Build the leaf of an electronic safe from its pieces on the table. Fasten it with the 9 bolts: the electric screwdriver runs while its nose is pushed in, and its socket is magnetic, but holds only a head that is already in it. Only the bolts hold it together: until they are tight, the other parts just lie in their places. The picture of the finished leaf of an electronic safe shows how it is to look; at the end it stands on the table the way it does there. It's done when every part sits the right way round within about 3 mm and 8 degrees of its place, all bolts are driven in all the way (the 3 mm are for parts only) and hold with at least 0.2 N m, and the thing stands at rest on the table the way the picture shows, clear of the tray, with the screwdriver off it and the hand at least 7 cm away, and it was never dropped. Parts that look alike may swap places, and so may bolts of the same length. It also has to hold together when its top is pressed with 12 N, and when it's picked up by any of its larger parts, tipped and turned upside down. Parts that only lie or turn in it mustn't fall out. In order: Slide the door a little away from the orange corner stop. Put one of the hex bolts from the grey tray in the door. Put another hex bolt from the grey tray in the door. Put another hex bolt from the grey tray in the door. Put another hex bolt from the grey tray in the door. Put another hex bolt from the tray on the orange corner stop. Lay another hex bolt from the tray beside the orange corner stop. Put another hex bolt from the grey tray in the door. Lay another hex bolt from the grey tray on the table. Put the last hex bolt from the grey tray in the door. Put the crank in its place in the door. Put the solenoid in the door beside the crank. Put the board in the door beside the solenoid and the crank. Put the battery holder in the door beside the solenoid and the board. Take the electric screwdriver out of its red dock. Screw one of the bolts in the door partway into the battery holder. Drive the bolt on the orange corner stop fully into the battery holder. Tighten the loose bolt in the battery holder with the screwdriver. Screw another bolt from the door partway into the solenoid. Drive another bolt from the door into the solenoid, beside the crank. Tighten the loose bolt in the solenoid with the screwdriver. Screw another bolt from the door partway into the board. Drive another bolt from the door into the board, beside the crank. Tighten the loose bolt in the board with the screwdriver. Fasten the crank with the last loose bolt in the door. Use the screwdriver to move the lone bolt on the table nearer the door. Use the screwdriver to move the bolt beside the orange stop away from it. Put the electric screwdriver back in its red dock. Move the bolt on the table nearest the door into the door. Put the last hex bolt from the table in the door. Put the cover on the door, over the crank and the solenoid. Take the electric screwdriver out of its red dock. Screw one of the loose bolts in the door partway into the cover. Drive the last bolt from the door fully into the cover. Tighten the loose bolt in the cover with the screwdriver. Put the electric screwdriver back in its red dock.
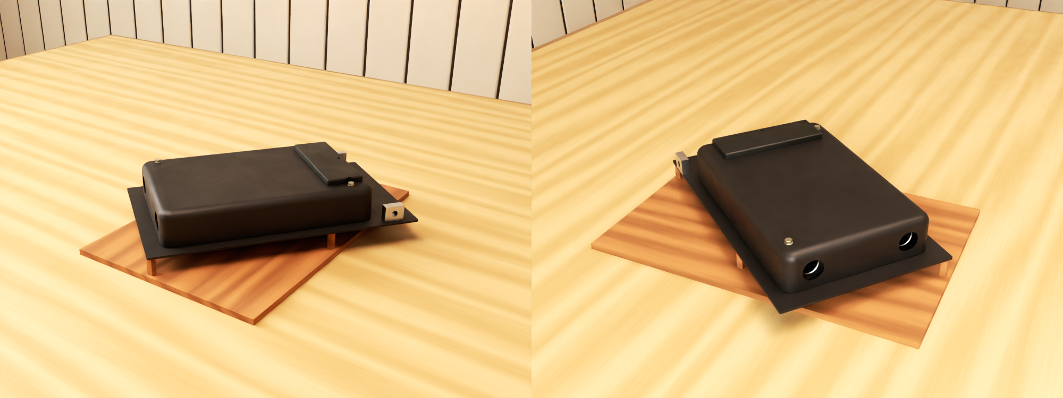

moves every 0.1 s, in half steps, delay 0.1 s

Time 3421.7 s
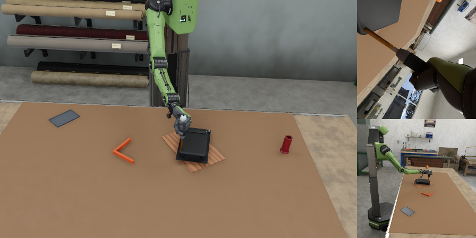C537 R509744547466507406594505467000t535564603i521538568m505537567r491534561e479724668

R502492504
R502490502
Ri500507490
hold
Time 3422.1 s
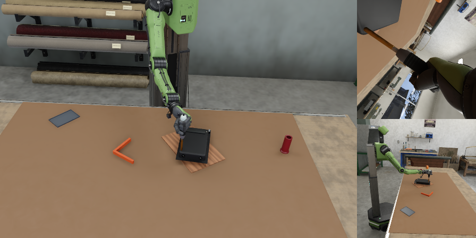C537 R509743547467506406594505467000t535564603i520538568m505537567r491534561e479724669

hold
R500504500
R498508498r499507493
R498508498
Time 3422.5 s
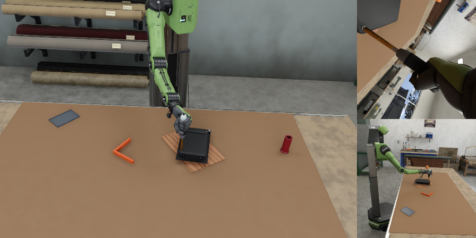C537 R509743547467506406594505467000t535564603i520538568m505537567r491534561e479724668

R498510498
R498512500m501510491
R498514500
hold
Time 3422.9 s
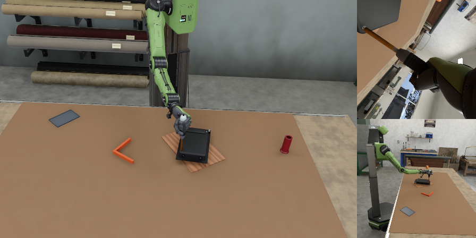C537 R509744547466506406594504467000t535564603i520538568m506537567r490534561e479723668

hold
R498510500i501507490
R498510500500500500500
Rm500510491
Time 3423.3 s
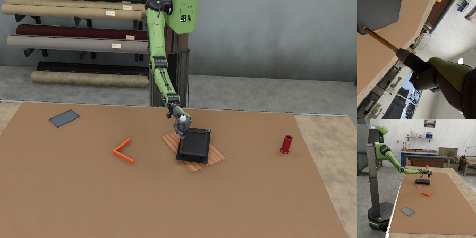C537 R509744547466507406594504467000t535564603i520538568m506537567r490534561e479723668

hold
hold
hold
hold
Rm499510492
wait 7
Rm500510492
hold
hold
hold
Rm501510491
hold
Rr500508493
hold
hold
R498504500
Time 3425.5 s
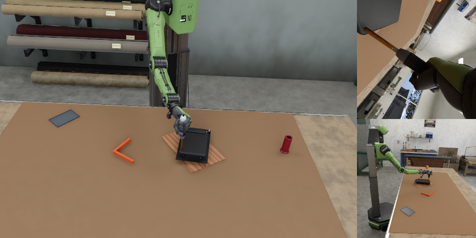C537 R509744547466507406594504467000t535564603i520538568m506537567r491534561e479723668

R500500502m500510492
R500496504
R500494506
hold
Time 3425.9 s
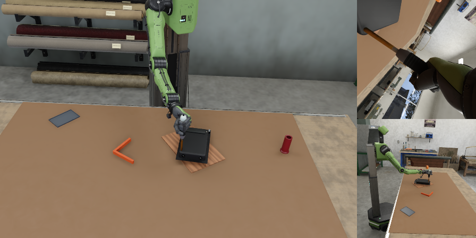C537 R509744547467507406594505467000t535564603i520538568m506537567r491534561e479724668

R502492504
R502492502500500500500
Rm499510491r499508493
hold
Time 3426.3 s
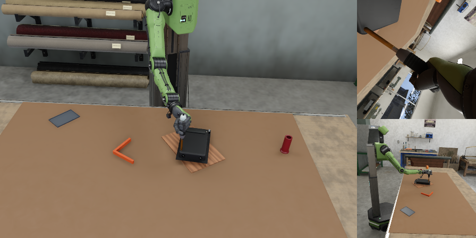C537 R509743548467505406594504467000t535564603i520538568m506537567r491534561e478724669

hold
R502502500
R500506498
R500508498
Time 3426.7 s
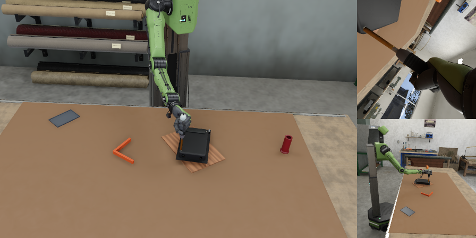C537 R509743548467506406594505467000t535564603i520538568m505537567r491534561e478724669

R498510498
R498512496
R498514496
R498514496
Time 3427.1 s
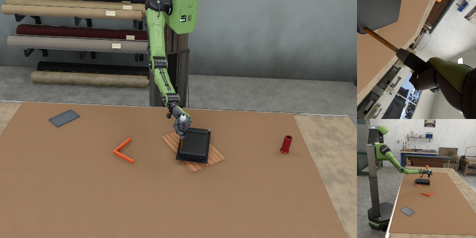C537 R509744547466506406594504467000t535564603i520538568m505537567r491534562e479723668

hold
hold
hold
hold
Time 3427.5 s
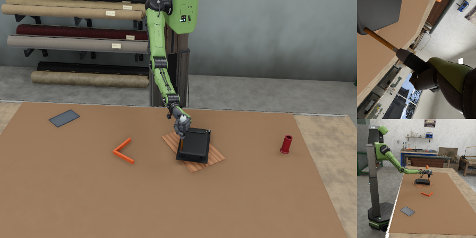C537 R509745547466507406594504467000t535564603i520537568m505537567r491534562e479723667

Rm501510492
Ri501507491
hold
Rr499507492
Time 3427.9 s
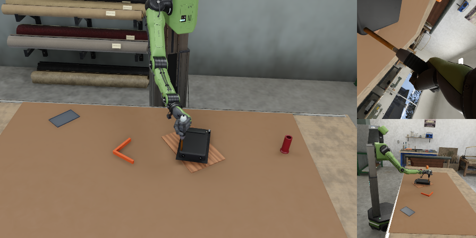C537 R509744547466507406594505467000t535564603i520538568m506537568r491534562e479723668

hold
hold
Rm500509491
hold
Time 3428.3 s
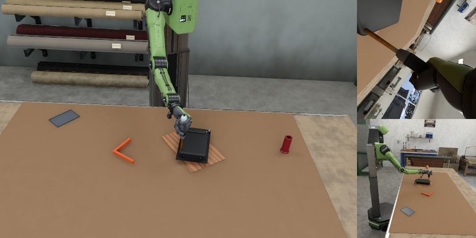C537 R510744547467506406594505467000t535564603i520538568m506537568r490534562e479723668

R492508496i501507490
hold
hold
hold
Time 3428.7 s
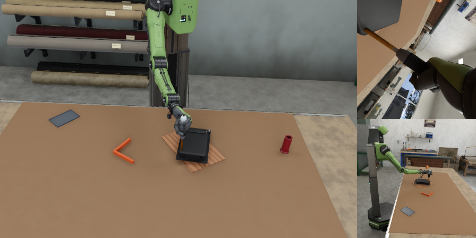C537 R509744547466506406594505467000t535564603i520538568m506537567r490534561e479723668

hold
hold
hold
Rm499510491
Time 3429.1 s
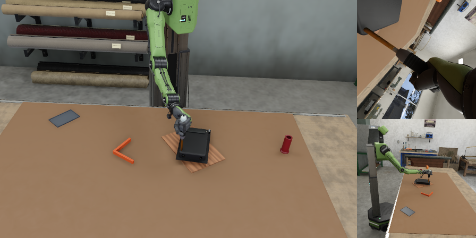C537 R509745547466507406594505467000t535564603i520538568m506537567r490534561e479723668

hold
hold
Rr500507492
hold
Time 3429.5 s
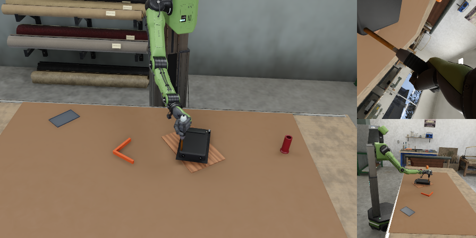C537 R509745547466507406594505467000t535564603i520537568m505537567r490534561e479723668

R496504500
R498500502
R498498504m501510492
R500496504
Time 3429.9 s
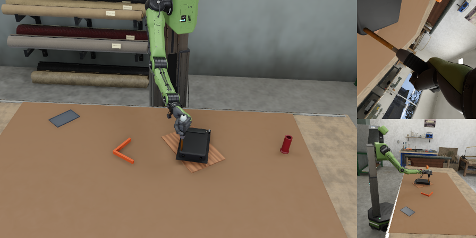C537 R509744547467507406594505467000t535564603i520537568m505536567r491534561e479723668

R500494502r500508493
R500490502
R500488500
R500486500
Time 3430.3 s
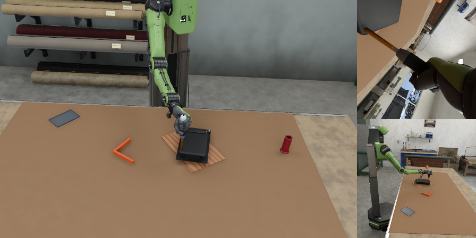C537 R509744548467506406594505467000t535564603i520538568m506537567r491534561e479724669

Rr499508493
hold
R502498500m499510491
hold
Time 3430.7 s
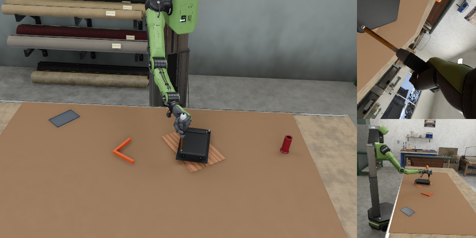C537 R509742548467506406594505467000t535564603i520538568m506537567r491534561e478724669

hold
hold
hold
hold
Rm500510492
hold
hold
Rr499508493
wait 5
R502496502
R502492502
R502488502
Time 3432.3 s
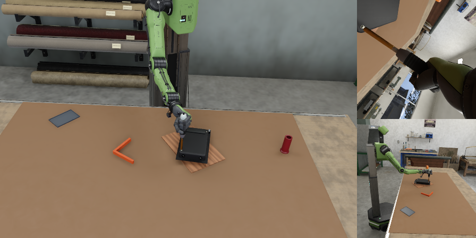C537 R509742547467506406594505467000t535564603i520538568m505537567r491534561e478724669

R504486502502500500500
R504488502
hold
hold
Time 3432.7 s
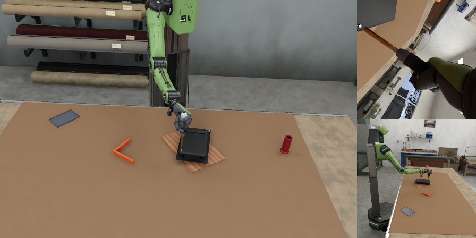C537 R510740548467506406594505467000t535564603i520538568m505537567r491534561e478724669

hold
Ri500507490
hold
hold
hold
hold
Ri501507490
hold
hold
hold
hold
hold
hold
hold
hold
hold
hold
hold
Rm500509491
hold
hold
hold
hold
hold
hold
hold
hold
Rm500510492
Ri501507490
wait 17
R500494508
R501482526500498500500
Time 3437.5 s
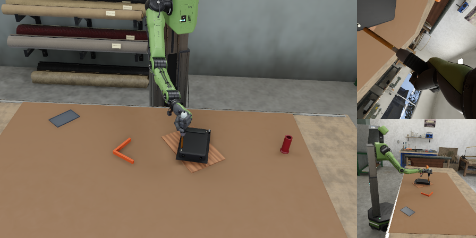C537 R510740548467506406594505467000t535564603i520538568m506537567r491534561e478725670

R500470544
R501462556500498500500
R501456562500496500500
R499454570
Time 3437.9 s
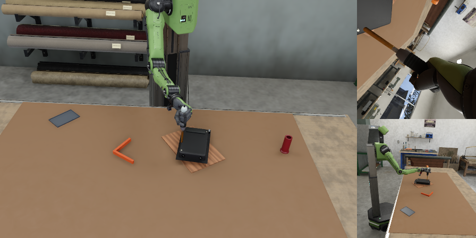C537 R510735555468506405595505468000t535564603i520538568m506537567r491534561e475729676

R495452576
R493456576500498498500
R493460572500498498500
R493466562500498500500
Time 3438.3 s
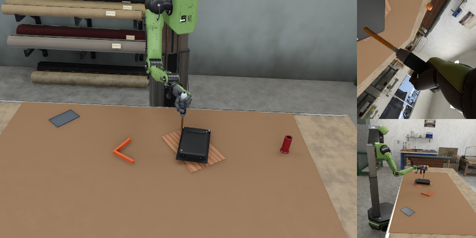C537 R509726570470506405595505470000t535564603i520538568m506537567r491534561e471735687

R494474546500498500500
R497486524
hold
hold
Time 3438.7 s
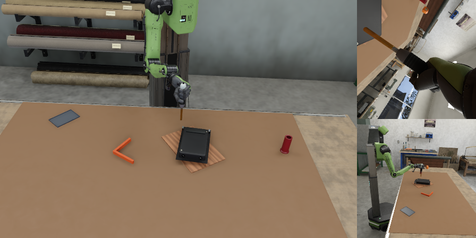C537 R508720580472505404596505472000t535564603i520538568m506537567r491534561e468738694

hold
hold
B500500502
R512498503 B500500512
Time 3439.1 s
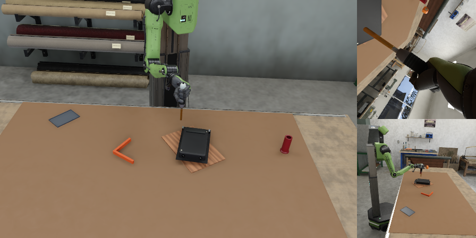C537 R508721580472505404596505472000t535564603i520538568m506537567r491534561e468738694

R538500504502498500500 B500500530
R572500508502494500500 B500500548
R589498511500492500500 B500500559
R579496515500494500500 B500500560
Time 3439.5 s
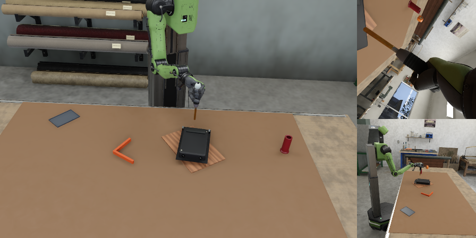C537 R540721584486505401599505486000t535564603i520538568m506537567r491534561e486738693

R540498513 B500500551
R491496502 B500500534
R446498485502504499500 B500500515
R420500474502506499500
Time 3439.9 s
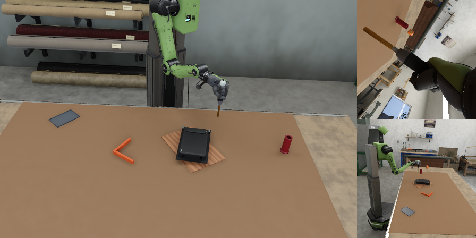C537 R560721590498505400600505498000t535564603i520538568m506537567r491534561e496737693

R423498477501506498500
R448500486500504500500
R475496493
R492498498
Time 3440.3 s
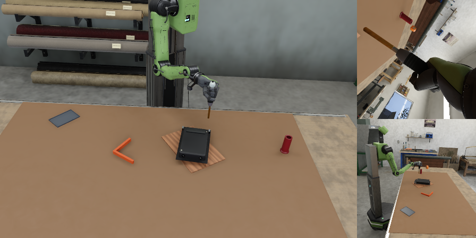C537 R547721586494505400600505494000t535564603i520538568m506537567r491534561e482738688

R498498499502500501500m500509491
hold
hold
hold
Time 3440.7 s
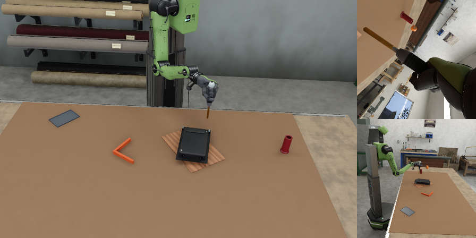C537 R546721585493505400600505494000t535564603i520538568m506536567r491534561e482738688

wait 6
Rm499510492
hold
hold
Rm500510492
hold
Rr500508494
hold
hold
hold
hold
hold
Rr499508493
hold
hold
hold
hold
hold
Rr499507493
Rm501510491
hold
R502514501
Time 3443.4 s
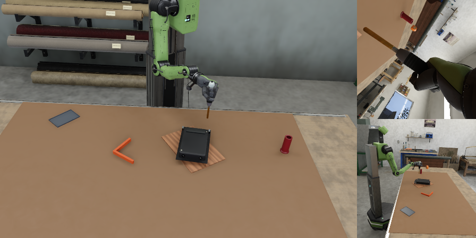C537 R546721585493505400600505494000t535564603i520538568m506537567r490534561e482738688

R504534501
R506550502
R507552504502498501500
R507546506m499510492
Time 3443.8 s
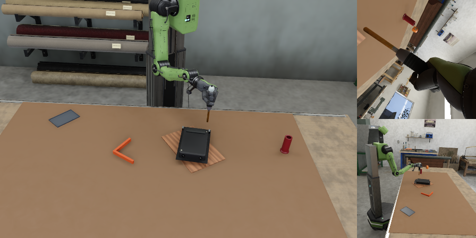C537 R547728585494506400600505494000t535564603i520538568m506537567r490534561e482738689

R504542507
R503528505
hold
hold
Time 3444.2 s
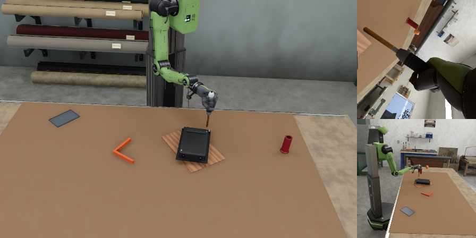C537 R548736586495506400600505495000t535564603i520538568m505537567r490534561e482739692

R501498502
hold
hold
hold
hold
hold
hold
hold
hold
hold
Rr500508493
Rm500510492
hold
hold
hold
hold
hold
hold
Ri500507489
hold
hold
hold
hold
hold
Rr499507493
Ri501507490m500510491
hold
hold
hold
hold
hold
hold
hold
hold
hold
Rm500510492
hold
hold
hold
hold
hold
Rr499508493
hold
hold
hold
Ri501507490
hold
hold
hold
hold
Rr500508493
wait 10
Rr499508493
hold
hold
hold
hold
hold
hold
hold
hold
Rr499508494
hold
hold
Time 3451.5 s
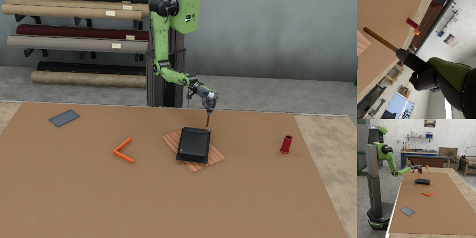C537 R548735586495506400600505495000t535564603i520538568m506537567r491534562e482739692

hold
hold
hold
Ri501507491
hold
hold
Rr499507493
hold
hold
hold
Ri501507490
hold
hold
hold
Rr500508493
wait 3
Rm499510492
hold
Ri500507490
R500504500
R499512498
R499518496m500510492
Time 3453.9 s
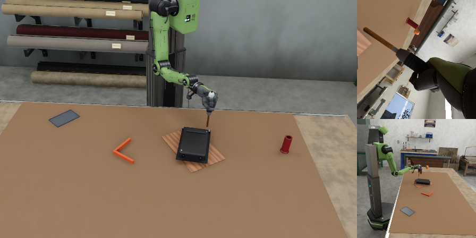C537 R548736586495506400600505495000t535564603i520538568m505537567r491534562e482739692

R499518496
R501514498i501507490
R500510500
R500506500
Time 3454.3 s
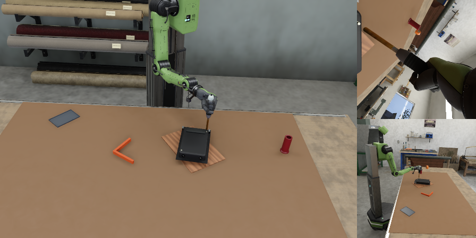C537 R547740585494506400600505495000t535564603i520538568m505537567r491534562e482739692

R500506500
Rr499507492
hold
Rm500510491
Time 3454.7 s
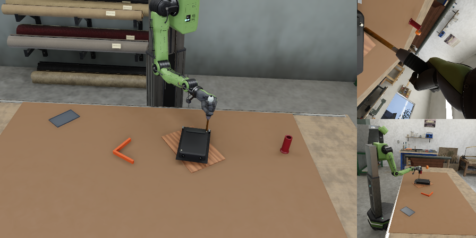C537 R547741585494506400600505495000t535564603i520538568m505537567r491534561e482739692

hold
R501500502
hold
hold
Rr499508493
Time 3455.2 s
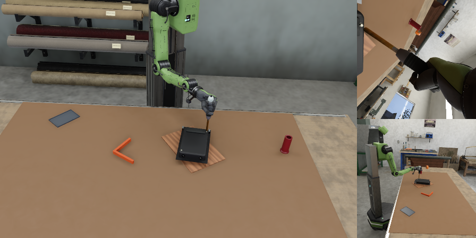C537 R547741585494506400600505495000t535564603i520538568m505537567r490534561e482739692

hold
hold
hold
hold
Rm501510492
hold
Ri501507490
Rm500510492
hold
hold
hold
hold
Rm499510492
hold
Rr500508494
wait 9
Rr499507493
hold
hold
hold
Rm500510492
hold
hold
hold
hold
hold
hold
hold
hold
Rm501510491
hold
hold
hold
hold
Rm499510491
hold
hold
Rm500510492
hold
hold
hold
hold
hold
hold
hold
hold
R499500504
R500502506
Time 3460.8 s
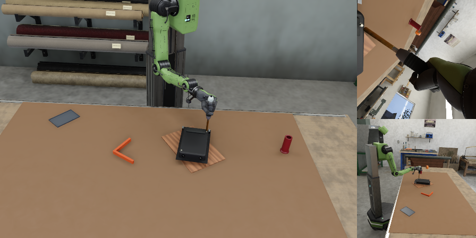C537 R547741585494506400600505495000t535564603i520538568m506537567r491534561e482739692

R500502508
R500502506
hold
hold
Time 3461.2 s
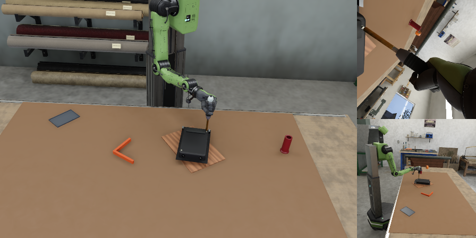C537 R547742586495506400600505495000t535564603i520538568m506537567r491534561e482739693

hold
hold
hold
hold
hold
hold
hold
Rr500508493
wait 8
R502500501
R500502500
R500502500
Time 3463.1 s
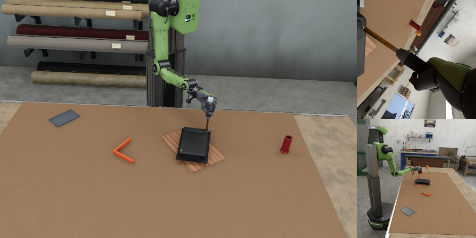C537 R547742586495506400600505495000t535564603i520538568m506537567r491534561e482739693

Rr499507493
R501500502
R501500502
R499502502
hold
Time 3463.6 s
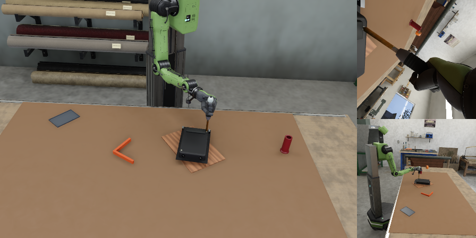C537 R547743586495506400600505495000t535564603i520538568m506537567r491534561e482739693

Ri500507489
R500500500
hold
R501500498
hold
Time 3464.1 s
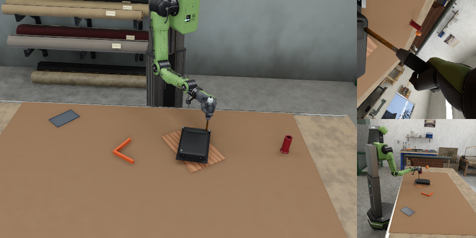C537 R547743585495506400600505495000t535564603i520538568m506537567r491534561e482739692

R500502500
Ri501507490m499510492
R500504500
hold
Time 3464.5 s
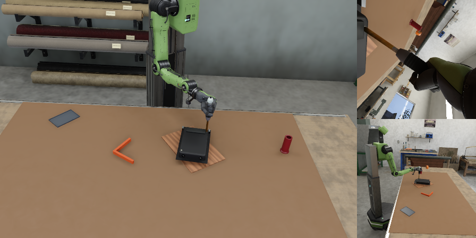C537 R547743585495506400600505495000t535564603i520538568m505537567r491534561e482739692

R500506500
R502506501
Rm500510492
Rr499508493
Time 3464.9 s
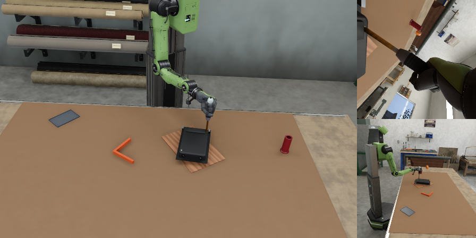C537 R547743585494506400600505495000t535564603i520537568m505537567r491534561e482739692

hold
R500506500
hold
Rm501510492
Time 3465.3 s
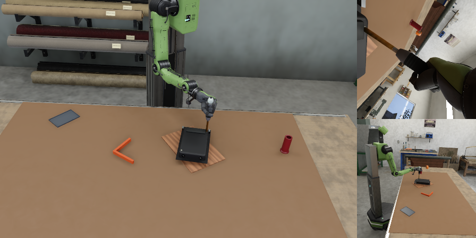C537 R547744585494506400600505495000t535564603i520537568m505537567r490534561e482739692

hold
hold
Rr500508493
hold
